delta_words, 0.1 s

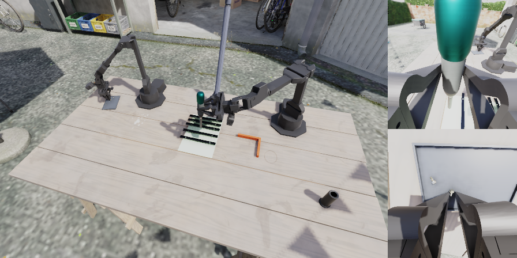R -641 904 1157, 0 100 0, 11 0 -99, 10. L 10 595 684, -95 26 17, 17 0 98, 29. Camera 1683, -2 73 68, 100 3 0

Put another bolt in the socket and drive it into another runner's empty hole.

R down 3 L tipaway 0 close 10
